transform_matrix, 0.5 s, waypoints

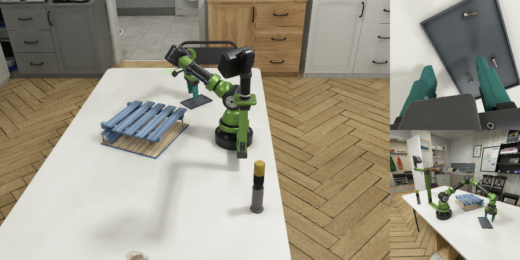R 214 -395 40, -6 -3 -100, -47 88 1, 53. Camera 27 1501 971, 8 -85 -52, -100 -8 -3
matrix: -0.880 -0.471 -0.061 0.214 -0.470 0.882 -0.027 -0.395 0.067 0.005 -0.998 0.040; gripper: 0.053

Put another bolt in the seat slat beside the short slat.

matrix: -0.989 0.084 -0.122 0.209 0.084 0.996 0.010 -0.387 0.122 0.000 -0.993 0.042; gripper: 0.037
